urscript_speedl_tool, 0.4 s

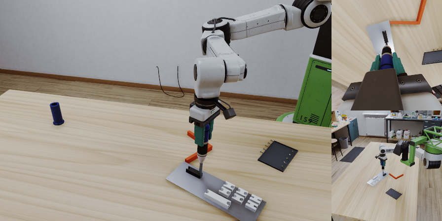R 114 546 713, 1 100 0, 64 0 77, 33. Base. Camera 721, 0 53 85, 100 0 0

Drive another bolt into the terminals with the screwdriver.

speedl(in_tool([-0.001, 0.001, 0.001, 0.00, 0.00, 0.00]), a=5)
rq_move(215)
set_base([0.000, 0.000, 0.000])
